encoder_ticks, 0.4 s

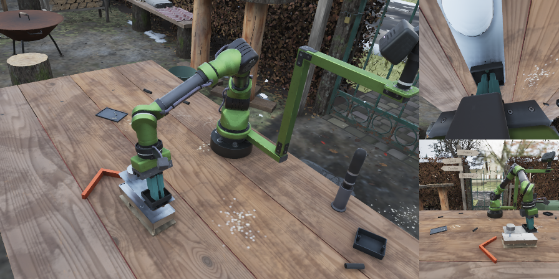R joints -49 39 -47 91 23 78 53, 438 182 116, -1 23 -97, -100 -6 0, 6. Camera 760 763 756, -53 -63 -56, -79 60 7
1490,2492,1516,3084,2306,2939,2650,6

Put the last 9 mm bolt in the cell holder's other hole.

1492,2495,1519,3086,2311,2932,2648,0
